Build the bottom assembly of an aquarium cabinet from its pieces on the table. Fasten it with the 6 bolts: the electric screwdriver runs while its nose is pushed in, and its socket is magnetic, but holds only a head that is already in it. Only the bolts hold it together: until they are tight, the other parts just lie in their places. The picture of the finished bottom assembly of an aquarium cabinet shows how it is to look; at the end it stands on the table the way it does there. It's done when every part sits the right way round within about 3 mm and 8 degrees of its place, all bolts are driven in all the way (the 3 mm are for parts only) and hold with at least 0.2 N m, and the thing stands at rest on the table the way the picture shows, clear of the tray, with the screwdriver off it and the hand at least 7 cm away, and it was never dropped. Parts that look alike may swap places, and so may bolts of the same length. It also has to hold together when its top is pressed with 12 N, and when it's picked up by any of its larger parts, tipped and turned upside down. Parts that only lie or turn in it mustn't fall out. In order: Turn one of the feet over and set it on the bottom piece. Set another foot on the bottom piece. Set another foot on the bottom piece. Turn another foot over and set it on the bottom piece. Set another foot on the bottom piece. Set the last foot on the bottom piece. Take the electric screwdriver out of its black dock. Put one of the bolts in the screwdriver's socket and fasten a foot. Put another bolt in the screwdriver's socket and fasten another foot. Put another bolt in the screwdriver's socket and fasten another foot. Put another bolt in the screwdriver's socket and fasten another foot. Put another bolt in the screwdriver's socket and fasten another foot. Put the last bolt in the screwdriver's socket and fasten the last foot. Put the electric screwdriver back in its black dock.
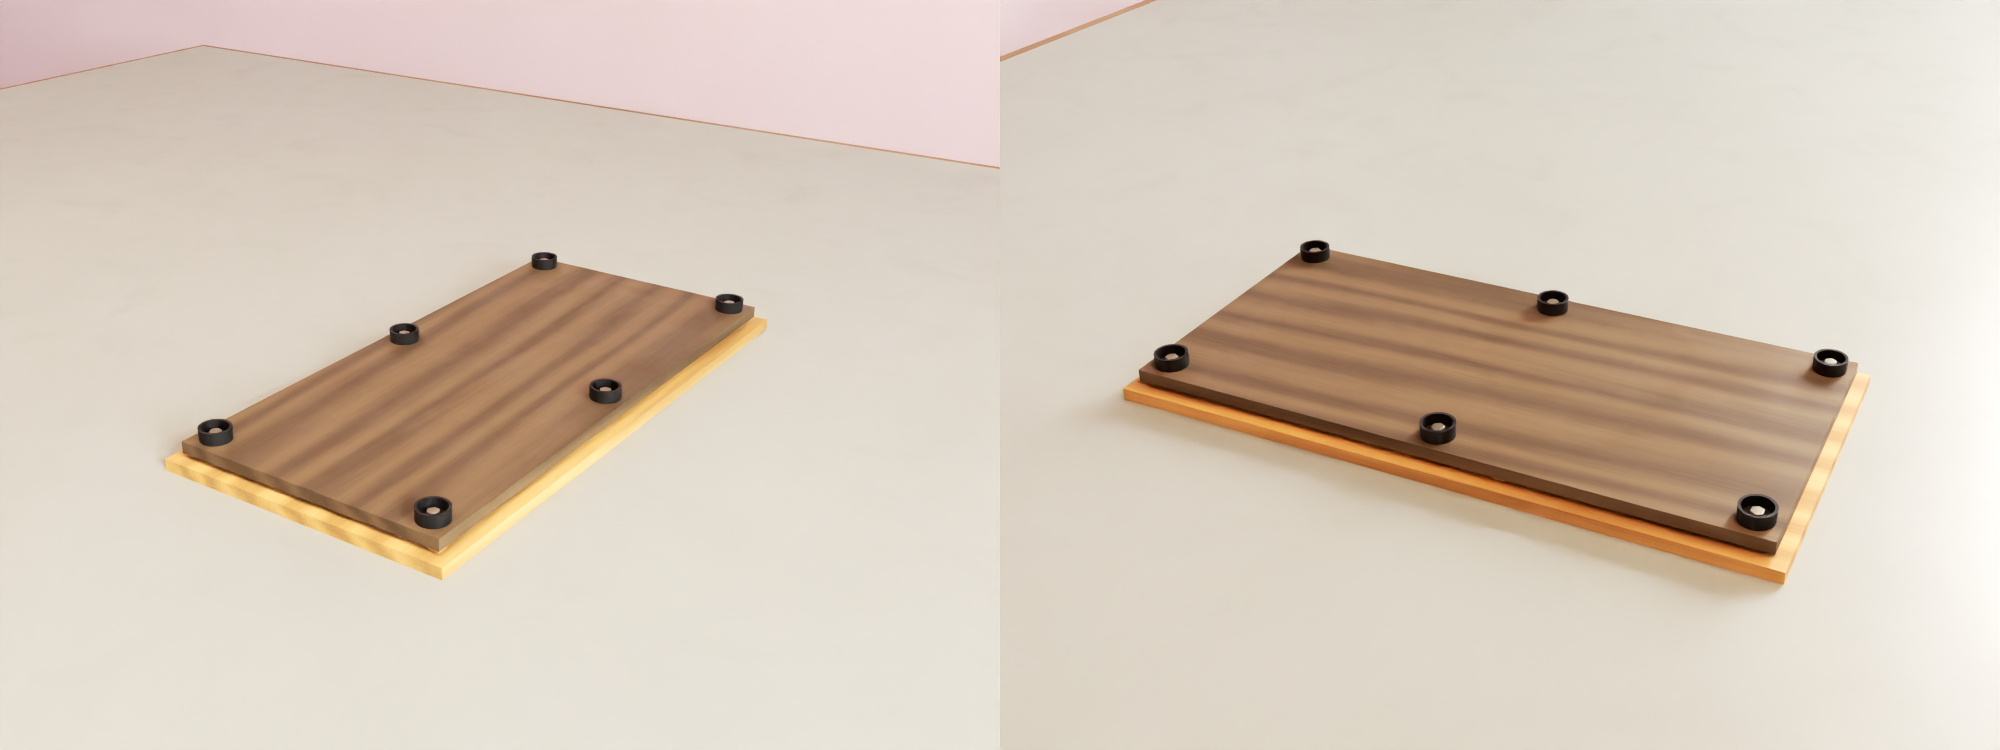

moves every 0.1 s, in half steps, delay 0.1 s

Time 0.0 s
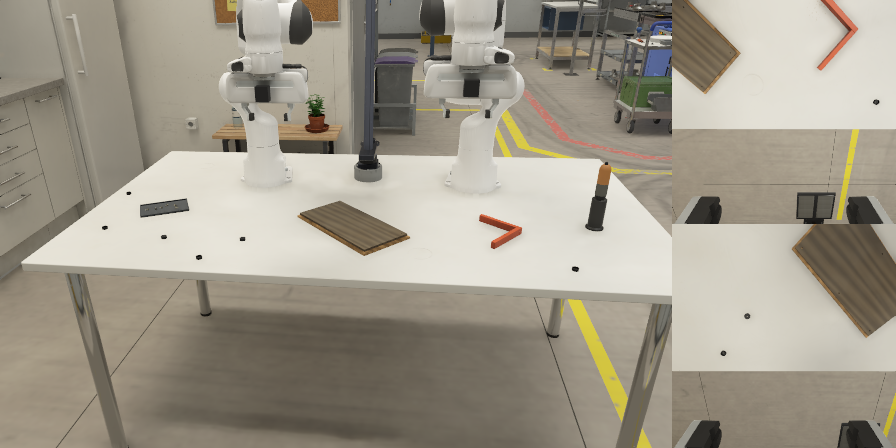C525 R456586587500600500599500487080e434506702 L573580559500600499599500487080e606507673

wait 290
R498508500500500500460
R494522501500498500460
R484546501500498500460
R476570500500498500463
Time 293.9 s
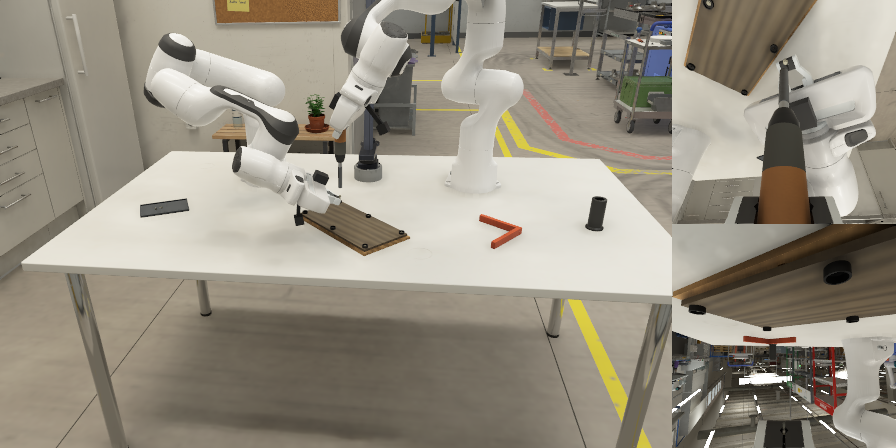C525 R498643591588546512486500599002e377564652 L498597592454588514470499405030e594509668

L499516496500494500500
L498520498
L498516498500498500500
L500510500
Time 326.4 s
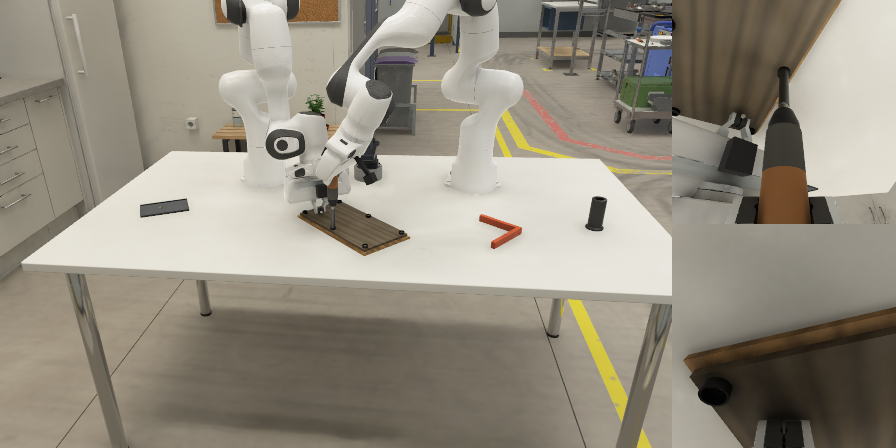C525 R483666624507599486592499538002e446521662 L492631599457588522454500411030e582518653

R500504500
R500502500 L500508502
R500504500
hold
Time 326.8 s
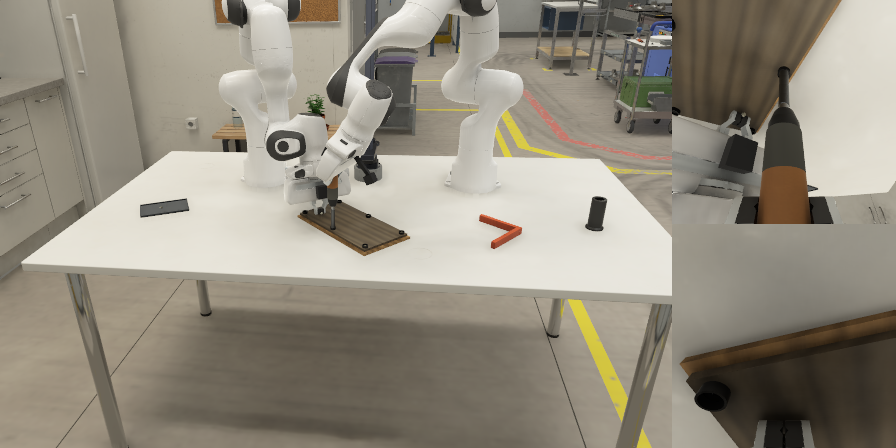C525 R483667624506599486592499538002e446522662 L492631599457588522454500411030e582518653

R500502500
R500504502
hold
R500508500
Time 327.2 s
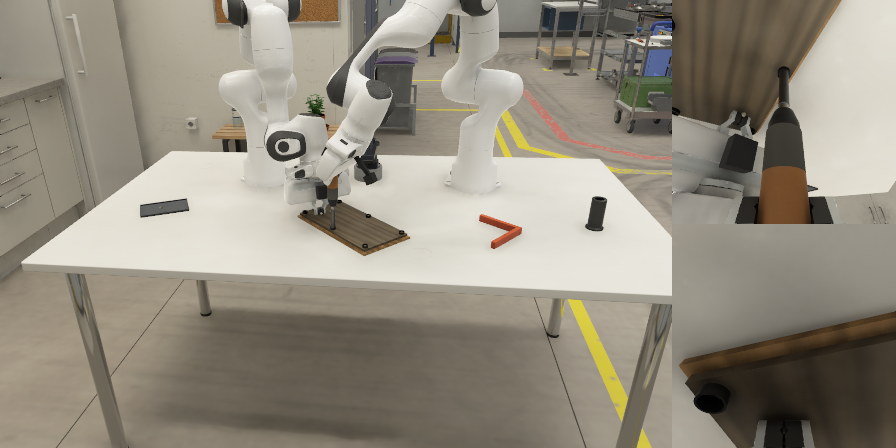C525 R483667624506599486592499538002e447522662 L492631599457588521454500411030e582518653

R500512500
R500514500
R500514500500500502500
L500504500
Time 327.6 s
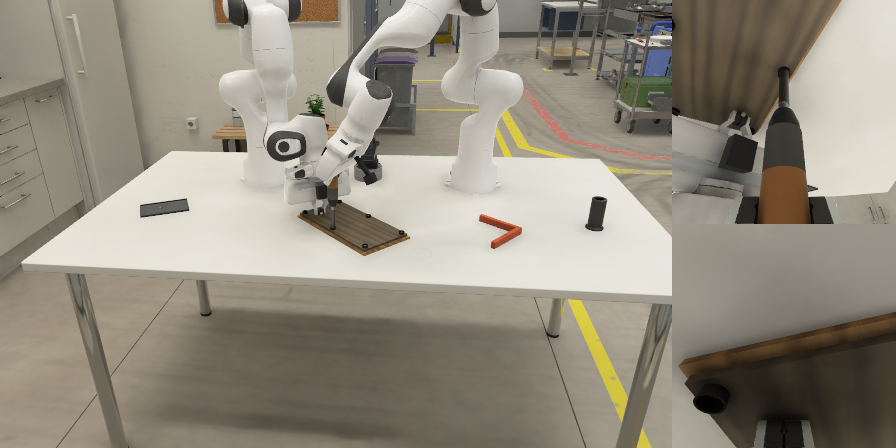C525 R483667624507599486592499538002e447522662 L492631599457588521455500411030e582518653

L500502500
L500496500
L500490502
L500482502
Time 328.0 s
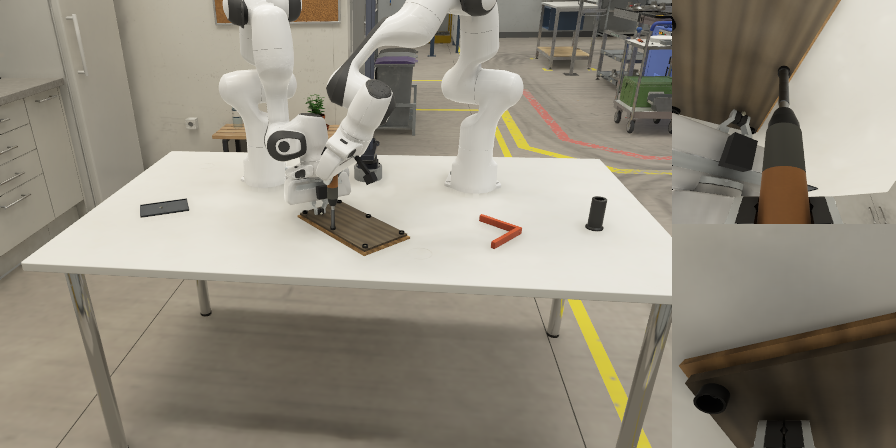C525 R483667624506599486592500538002e447522662 L492631599457588522454500411030e582517654

L500470500
L500472498
hold
hold
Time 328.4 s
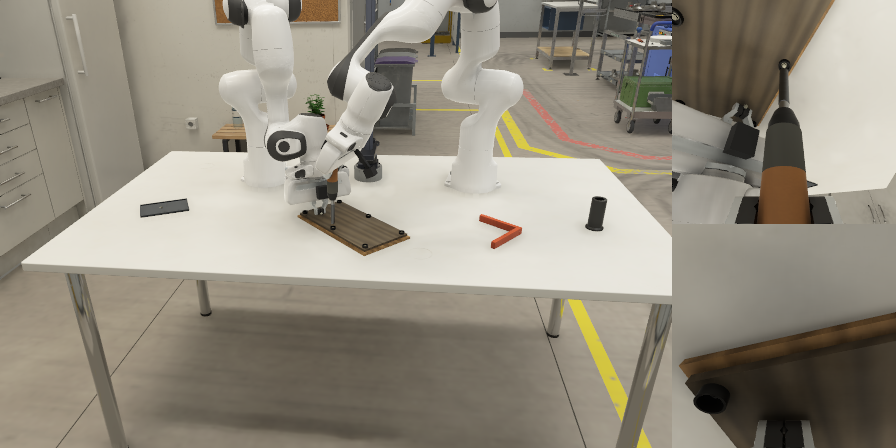C525 R483667624506599486592500538002e447522662 L492626599457588521454499411030e583516656

hold
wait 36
L500498500
R500502498500498500500 L502484500
R500486498 L502466498
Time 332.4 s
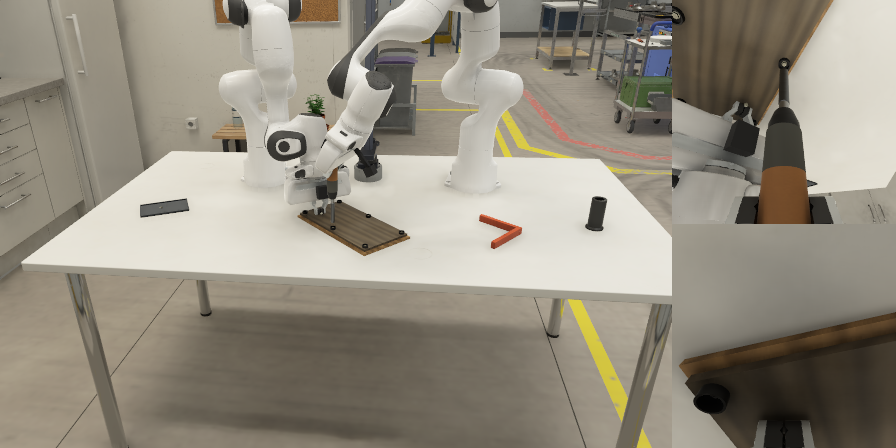C525 R483667624506599486592500538002e447522662 L492626599457588522454500411030e583516656

R502466489501492494500 L511442492500496500500
R505452483500482488500 L520424488500492500500
R504454479499476482500 L529408482500486500500
R503462475500472480500 L537402481500484500500
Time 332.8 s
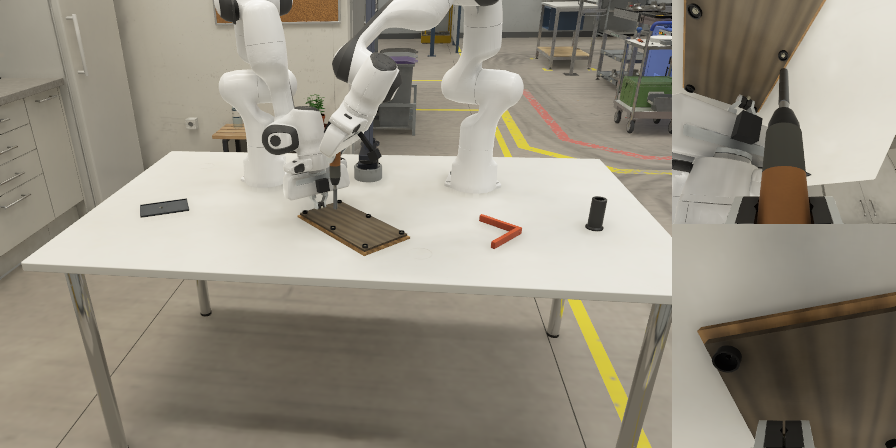C525 R484660622513598487588495547002e441519665 L495613598456588519458499409030e588512661

R503472473500470480500 L534412477500484500500
R505476471498470478500 L520432476500486500500
R507480472498470476500 L501464484502490500500
R507482470496470476500 L490496490
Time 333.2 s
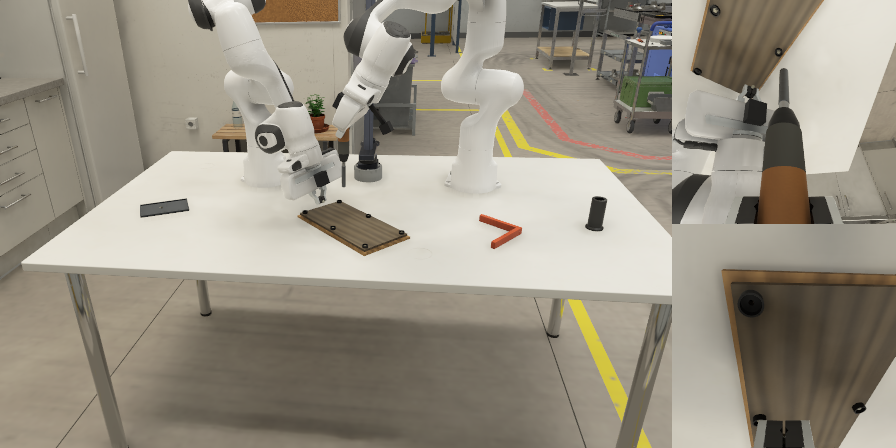C525 R485654617529595491574484566002e422520663 L500596593454588514469499405030e595509670

R507486470496472476500 L487512496
R507488472493472475500
R507490470493472475500
R505490473492474477500
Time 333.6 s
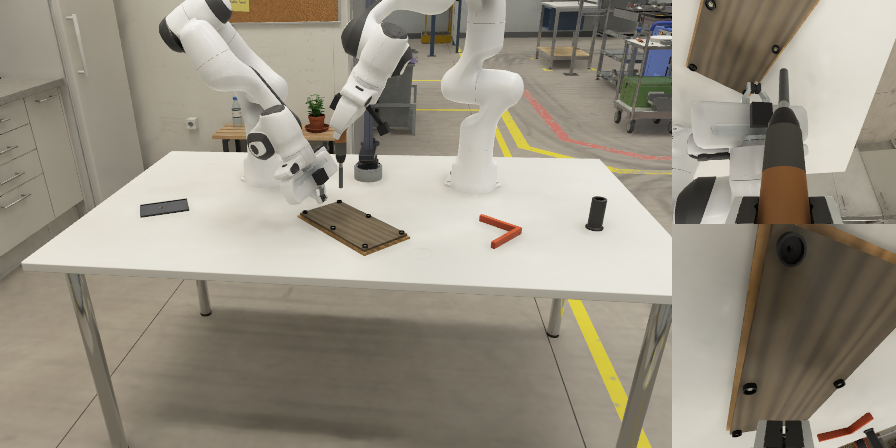C525 R487651610546589495554476581002e399531659 L499598592454588514470500405030e594509668

R505490473492474477500
R505492473489474476500e425584502
R505494473489476476500
R507492472487476476500
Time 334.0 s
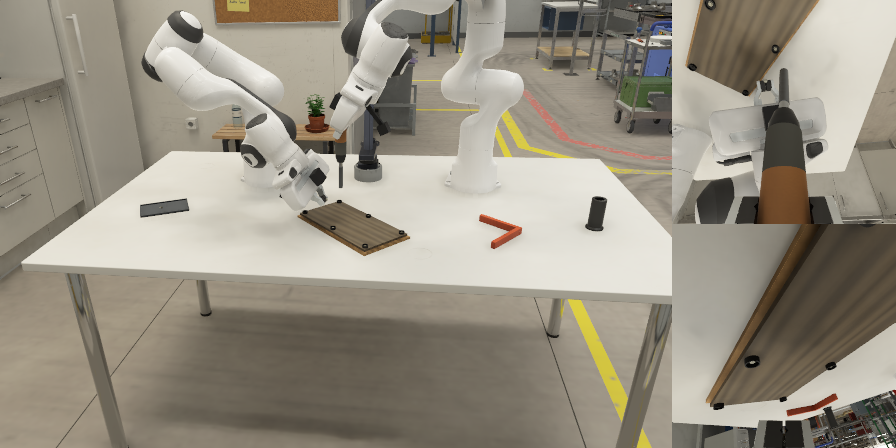C525 R488649604561579500532475591002e380549658 L499598592454588514470500405030e594509668

R507490472485476474500
R505490473485478474500
R505488471485480474500
R505488473485480474500
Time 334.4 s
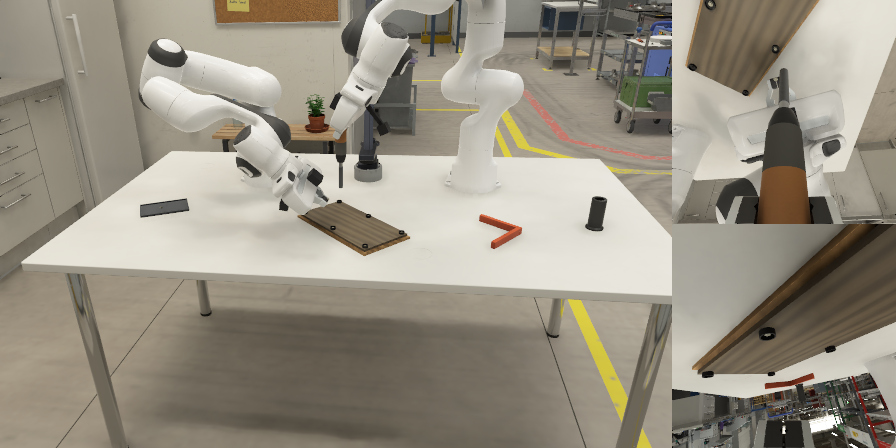C525 R489647599574567504511482598002e368569660 L499598592454588514470500405030e594509668

R505488473485480474500
R509486474483482475500
R518486476483484477500e502558498
R531488482486486480500e515532481
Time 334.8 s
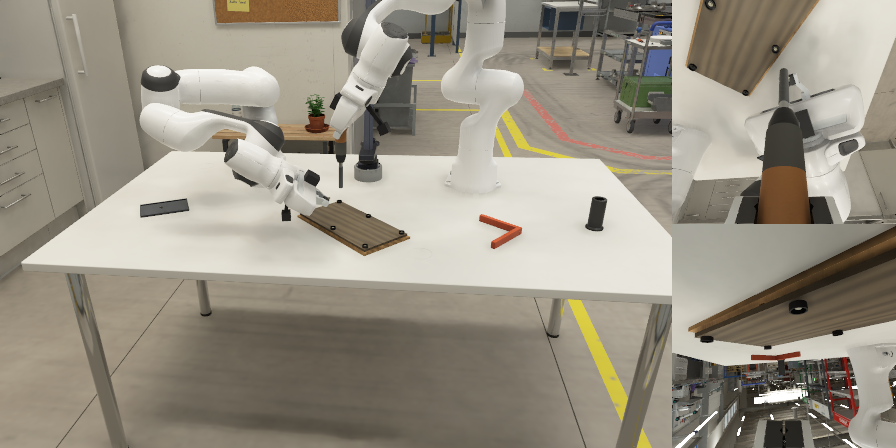C525 R491645593584553509494493600002e364588663 L499598592454588514470500405030e594509668

R537492489492490487500e520512474
R532496498497496493500e518498476
R520498500
hold
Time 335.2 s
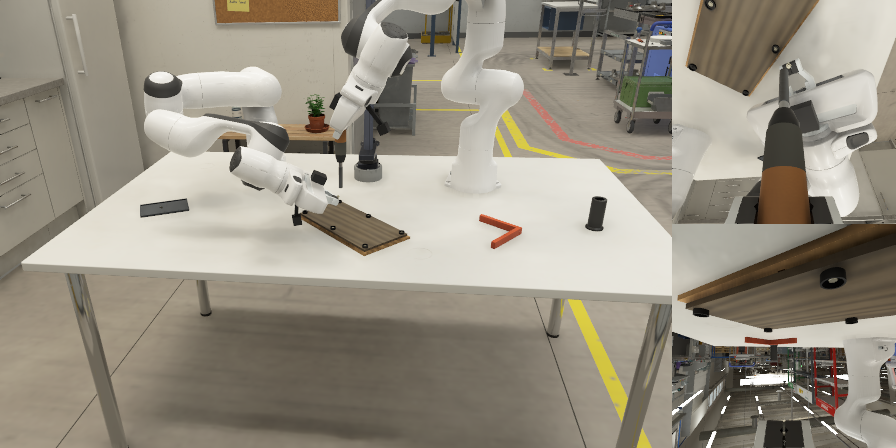C525 R497643591588546512487499599002e367592659 L499598592454588514470500405030e594509668

hold
R500500500498498500500
hold
hold
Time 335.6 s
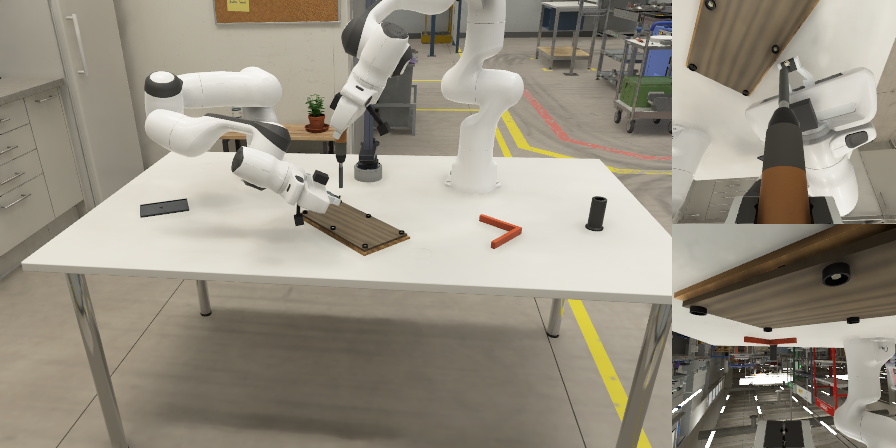C525 R498643591588546512487500599002e367592658 L499598592454588514470500405030e594509668

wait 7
L500500498500502500500
L500504498498508500500
L500510498500514500500
L498514498500516500500
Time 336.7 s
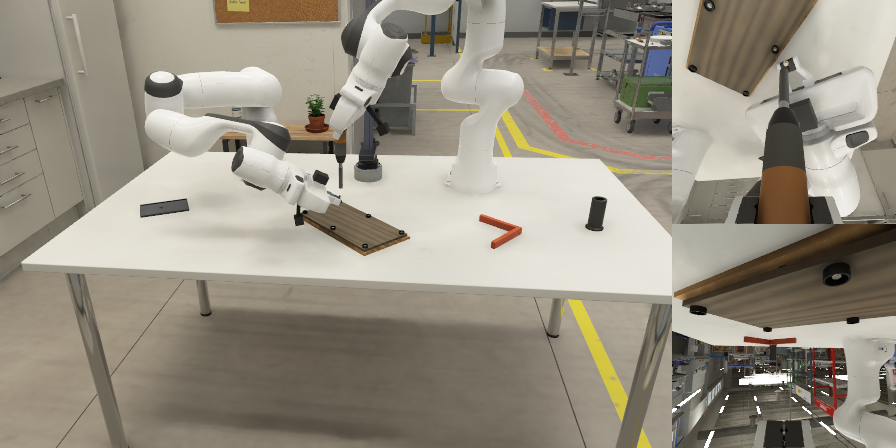C525 R498643591588546512487500599002e367592658 L499598592454588515467499405030e594509668

L499516496500514500500
L500512498500510500500
L500510498
L500506500
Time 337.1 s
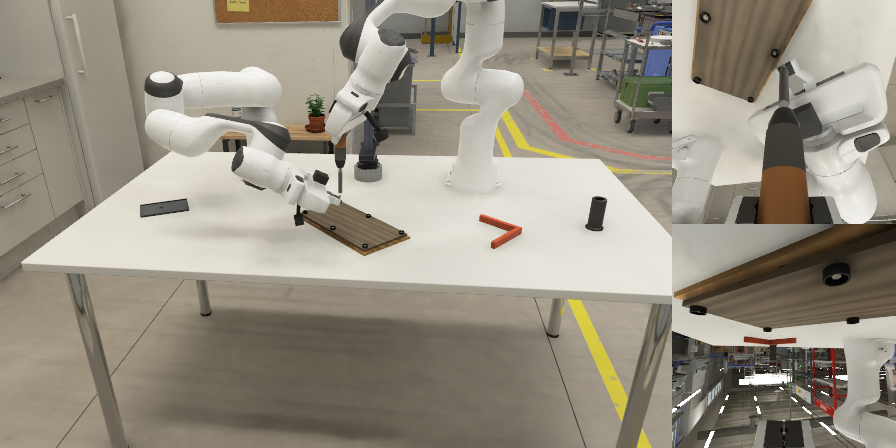C525 R498643591588546512487500599002e367592658 L498601592456588520458499409030e592510665

L500504500
L500502500
L500504500
L500502498
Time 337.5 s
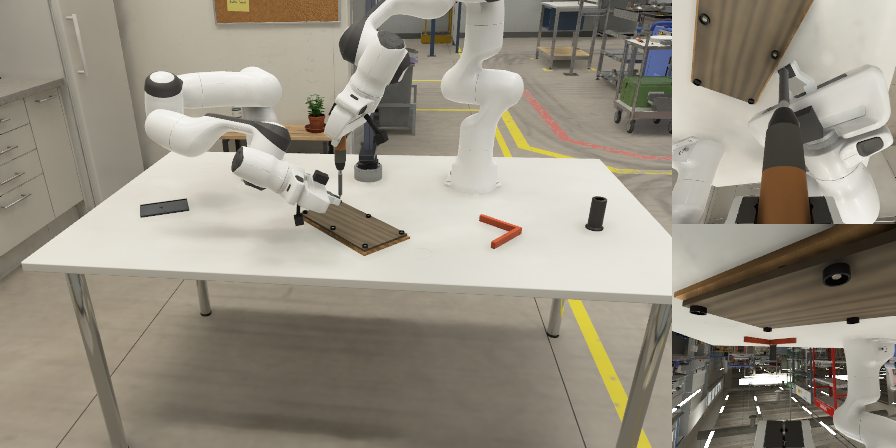C525 R498643591588546512487500599002e367592658 L498603592456588520458500409030e592511664

L502500498
hold
L502500502
L501500504
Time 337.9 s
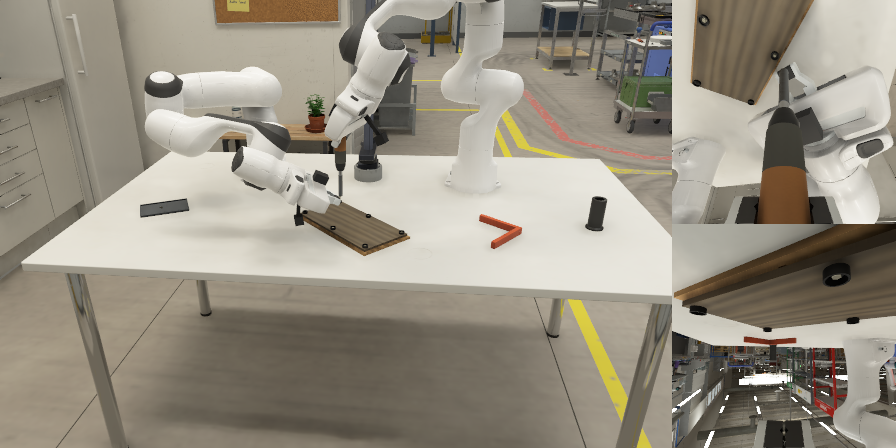C525 R498643591588546512487500599002e367592658 L498603591456588520458500409030e592511664

hold
L499500504500502500500
L496500503
L496500501
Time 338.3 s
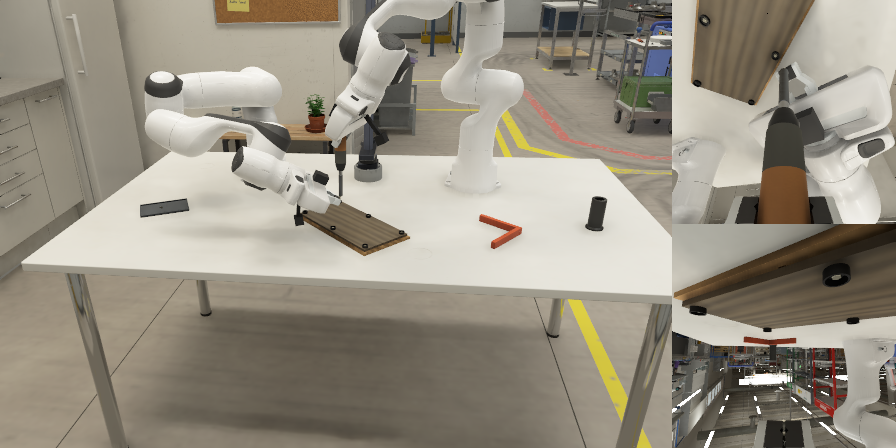C525 R498643591588546512487500599002e367592658 L498603592456588520457499410030e592511664

L497500496
hold
hold
L502500500
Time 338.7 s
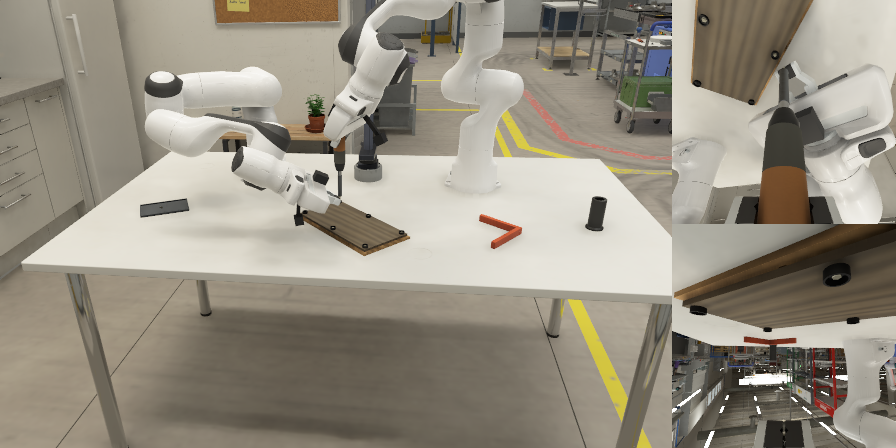C525 R498643591588546512487500599002e367592658 L498603592457588520457500410030e592511664

hold
hold
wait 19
R500500500500500500514
hold
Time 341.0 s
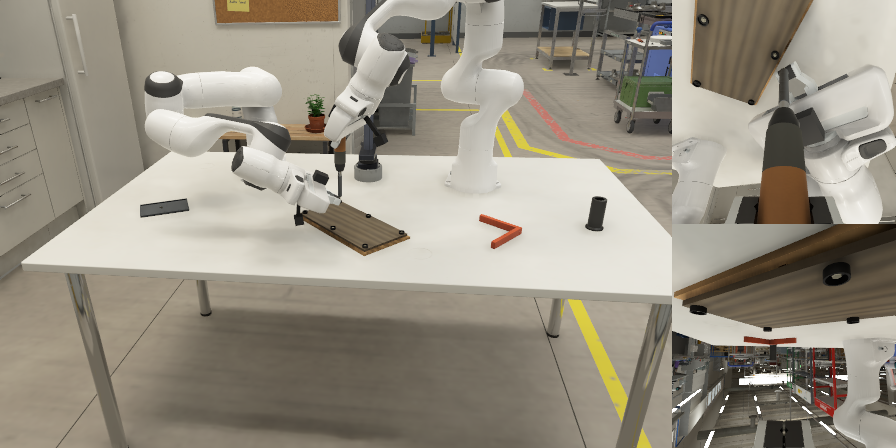C525 R498643591588546512487500599002e367592658 L498603592456588520457499410030e592511664

hold
hold
R496498499 L501498504
R483492497e495476505 L500492512
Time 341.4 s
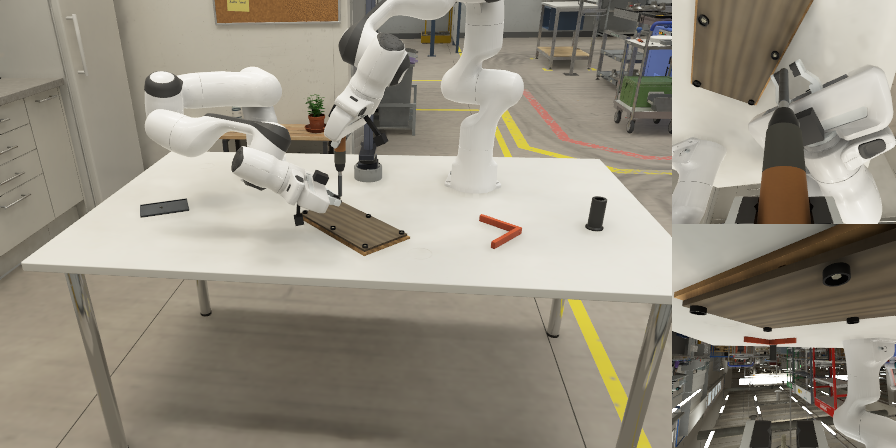C525 R498643591588546512487500599016e367592658 L498603592456588520457499410030e592511664

R461484497500500502500 L499492529500504500500
R433476498501502504500 L499504559500510500500
R409478503503504507503 L497522584500514498500
R399488513505504513500 L498530596500514498500
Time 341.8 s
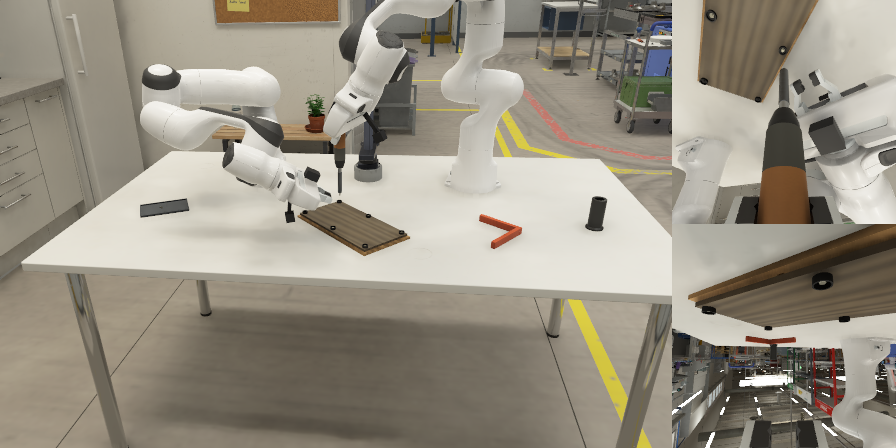C525 R490640591587547511487500599016e364587663 L498603598457588522454499411030e593510667

R396502519505504517496 L498532598500516498500
R397506523506504519500 L496532600500516500500
R395508524506504519500 L496530600500516500500
R393508526506504521500 L498530600502516500500
